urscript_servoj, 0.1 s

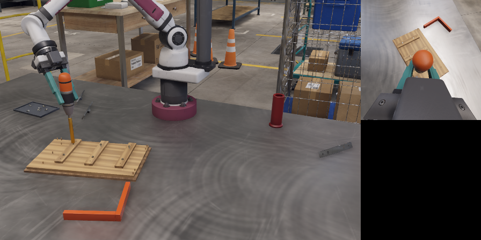R joints 39 38 89 12 85 -152, 401 -147 933, 21 56 -80, 94 -34 1, 34. Camera 1176 582 1318, -82 -39 -41, -42 91 -1
servoj([0.6816, 0.6578, 1.5467, 0.2147, 1.4812, -2.6462])
rq_move(145)

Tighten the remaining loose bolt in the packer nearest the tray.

servoj([0.6819, 0.6596, 1.5531, 0.2173, 1.4696, -2.6468])
rq_move(255)
